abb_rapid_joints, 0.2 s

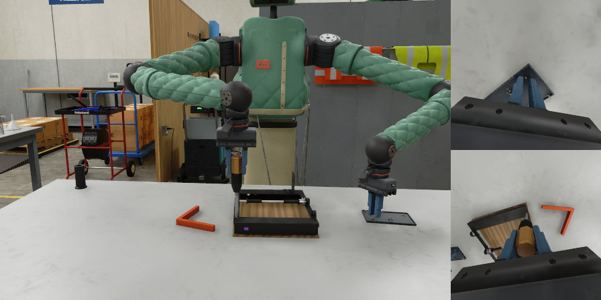R joints 76 31 -85 85 -99 88 -126, 862 -110 199, -6 0 -100, 0 -100 0, 31. L joints 58 54 -83 101 67 -74 -9, 719 326 28, 1 0 -100, -85 -53 -1, 13. Torso joints 778. Camera 1870 -38 475, -97 -10 -21, -10 99 0
T_ROB_R: MoveAbsJ [76.1,31.3,-85.4,85.2,-99.2,88.0,-126.2], vmax, fine, tool0;
T_ROB_R: g_MoveTo 30.9;
T_ROB_L: MoveAbsJ [57.9,54.4,-83.0,101.0,67.3,-74.3,-8.9], vmax, fine, tool0;
T_ROB_L: g_MoveTo 12.9;
Set_torso [778.1];

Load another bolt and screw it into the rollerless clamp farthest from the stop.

T_ROB_R: MoveAbsJ [76.2,31.3,-85.4,85.2,-99.2,88.0,-126.2], vmax, fine, tool0;
T_ROB_R: g_MoveTo 20.7;
T_ROB_L: MoveAbsJ [57.0,54.2,-82.2,100.8,66.8,-74.5,-2.1], vmax, fine, tool0;
T_ROB_L: g_MoveTo 11.4;
